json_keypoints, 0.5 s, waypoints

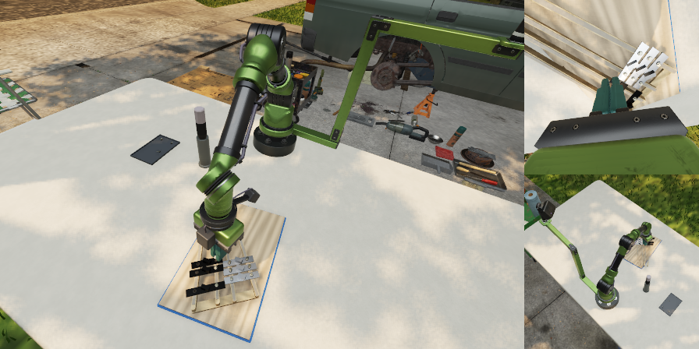R 515 100 55, 6 -1 -100, 14 99 0, 6. Camera 721 275 562, -66 -29 -69, -47 88 8
{"arm": {"points": [508.3, 101.4, 174.6, 513.5, 87.5, 54.8, 517.1, 113.2, 54.8]}}

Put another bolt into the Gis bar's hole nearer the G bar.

{"arm": {"points": [508.4, 101.4, 167.5, 514.0, 90.5, 47.7, 516.8, 110.3, 47.7]}}
